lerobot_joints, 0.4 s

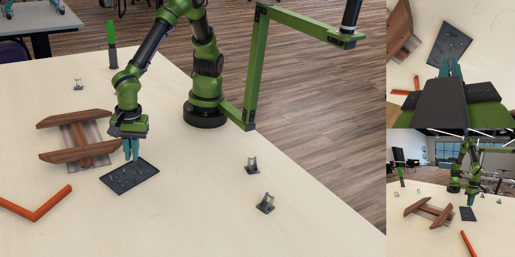R joints -38 28 -11 104 -9 58 132, 363 208 79, 0 0 -100, -84 54 0, 10. Camera 602 977 674, -42 -74 -54, -88 47 3
{"j1.pos": -38.4, "j2.pos": 27.5, "j3.pos": -10.8, "j4.pos": 103.8, "j5.pos": -8.9, "j6.pos": 57.8, "j7.pos": 131.6, "grip.pos": 10}

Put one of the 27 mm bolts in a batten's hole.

{"j1.pos": -38.5, "j2.pos": 29.0, "j3.pos": -10.9, "j4.pos": 104.1, "j5.pos": -7.7, "j6.pos": 55.7, "j7.pos": 133.2, "grip.pos": 21}
